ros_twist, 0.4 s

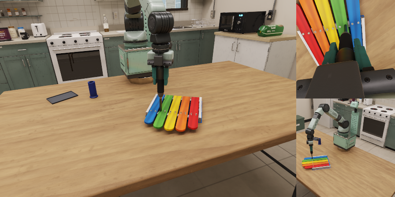R 518 -71 172, -1 0 -100, -57 -82 1, 34. Camera 1168 -337 431, -86 28 -43, 32 95 -4

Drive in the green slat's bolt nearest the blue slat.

twist: {linear: {x: 0.002, y: -0.001, z: -0.007}, angular: {x: 0.00, y: 0.00, z: 0.00}}
gripper: {position: 0.024}
